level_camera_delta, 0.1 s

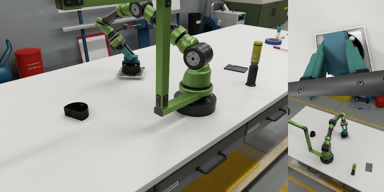R -74 407 1293, 64 77 -6, -9 0 -100, 36. Camera 1269, -1 44 90, 100 2 0

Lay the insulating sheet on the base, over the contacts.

R500502499500500500464
